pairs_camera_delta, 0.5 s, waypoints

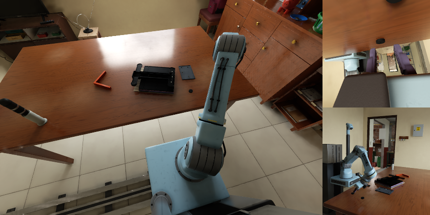R 403 -181 803, 12 92 37, 98 -17 10, 36. Base. Camera 625, 0 -54 -84

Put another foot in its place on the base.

position x=+4 y=+48 z=+1 rotation rx=-18.2 ry=+2.5 rz=-3.8 | base forward=+0 left=+0 turn_left=+0.0
